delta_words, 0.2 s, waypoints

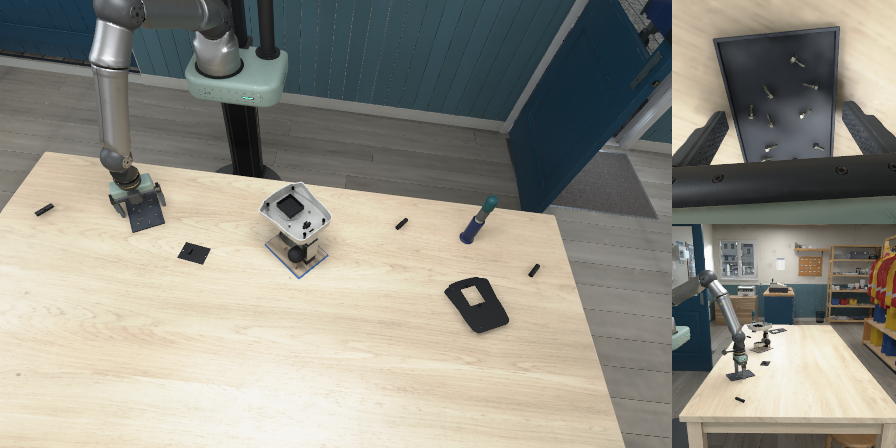R -516 1014 728, 0 100 0, 90 0 44, 110. Base. Camera 1788, 8 82 57, 100 -9 0

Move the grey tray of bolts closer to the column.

R right 0 close 22
